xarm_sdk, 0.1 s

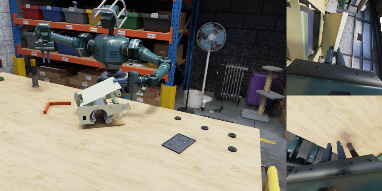R 464 -267 219, 0 0 -100, 58 -82 0, 18. L 654 294 202, 56 -83 0, 1 0 100, 10. Base. Camera 1766 742 579, -91 -24 -35, -27 96 6
right.set_servo_cartesian([464.5, -267.1, 219.4, -179.9, 0.0, 35.3])
right.set_gripper_position(136)
left.set_servo_cartesian([654.1, 294.2, 201.7, 90.0, 0.4, 34.2])
left.set_gripper_position(80)
base.move(0.0, 0.0, 0.0)

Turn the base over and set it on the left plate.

right.set_servo_cartesian([463.9, -267.3, 219.7, -179.9, 0.0, 35.3])
left.set_servo_cartesian([653.2, 294.3, 191.2, 88.9, 0.3, 33.9])
left.set_gripper_position(3)
base.move(0.2, -0.3, 0.0)
